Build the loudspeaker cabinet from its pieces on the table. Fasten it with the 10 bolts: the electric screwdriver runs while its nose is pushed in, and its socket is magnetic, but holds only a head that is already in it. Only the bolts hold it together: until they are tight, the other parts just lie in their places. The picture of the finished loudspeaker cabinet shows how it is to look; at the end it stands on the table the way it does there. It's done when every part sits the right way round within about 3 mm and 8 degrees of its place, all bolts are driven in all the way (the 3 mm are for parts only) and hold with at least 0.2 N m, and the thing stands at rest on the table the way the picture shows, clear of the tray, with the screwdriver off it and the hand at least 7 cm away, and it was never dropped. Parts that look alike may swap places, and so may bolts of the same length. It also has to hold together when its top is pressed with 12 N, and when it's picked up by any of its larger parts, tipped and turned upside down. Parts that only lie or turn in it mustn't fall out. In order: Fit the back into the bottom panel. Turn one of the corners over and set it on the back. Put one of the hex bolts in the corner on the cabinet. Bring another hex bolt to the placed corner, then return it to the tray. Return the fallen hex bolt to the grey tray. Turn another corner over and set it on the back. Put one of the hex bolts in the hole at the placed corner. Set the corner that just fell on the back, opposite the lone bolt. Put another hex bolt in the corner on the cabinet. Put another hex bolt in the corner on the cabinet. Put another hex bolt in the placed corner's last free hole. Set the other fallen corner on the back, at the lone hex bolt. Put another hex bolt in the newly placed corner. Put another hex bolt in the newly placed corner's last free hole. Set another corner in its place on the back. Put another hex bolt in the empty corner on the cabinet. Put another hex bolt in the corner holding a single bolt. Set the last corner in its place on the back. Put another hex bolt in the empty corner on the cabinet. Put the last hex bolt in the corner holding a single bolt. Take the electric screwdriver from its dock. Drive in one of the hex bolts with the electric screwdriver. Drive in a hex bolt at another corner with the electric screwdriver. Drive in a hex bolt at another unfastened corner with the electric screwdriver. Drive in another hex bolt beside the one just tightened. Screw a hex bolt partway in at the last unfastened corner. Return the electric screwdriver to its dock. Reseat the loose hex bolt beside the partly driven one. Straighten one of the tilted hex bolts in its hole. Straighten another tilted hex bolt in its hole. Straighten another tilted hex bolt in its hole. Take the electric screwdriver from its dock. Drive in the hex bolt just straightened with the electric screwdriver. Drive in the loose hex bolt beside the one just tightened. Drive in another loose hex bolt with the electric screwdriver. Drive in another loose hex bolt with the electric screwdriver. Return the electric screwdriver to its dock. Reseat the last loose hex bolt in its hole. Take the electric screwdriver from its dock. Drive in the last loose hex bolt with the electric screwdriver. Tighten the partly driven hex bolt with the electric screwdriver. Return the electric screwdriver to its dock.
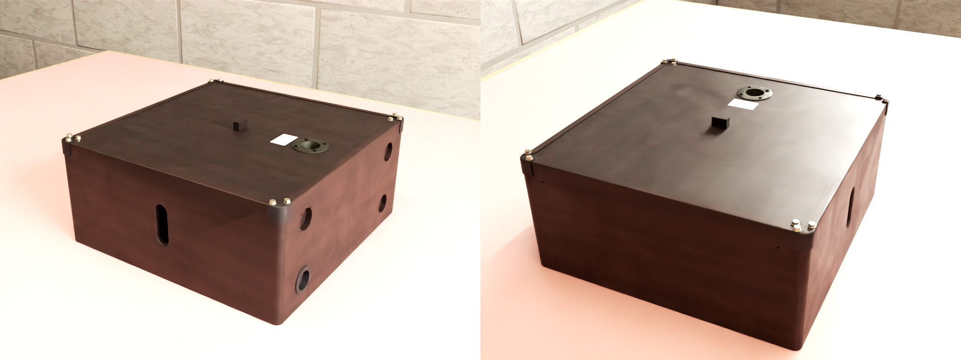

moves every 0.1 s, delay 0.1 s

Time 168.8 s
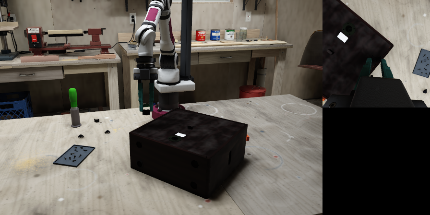C520 R487588483502597476400504507023

R557502487504522483500
R558502492505522483500
R559502496507522484500
R559501498509522485500
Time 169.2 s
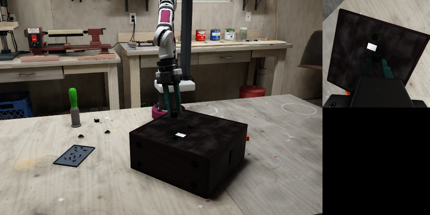C520 R512589478517596479412524540023

R559501500511522486500
R558501503512521487500
R558502506513521488500
R557504509514521490500
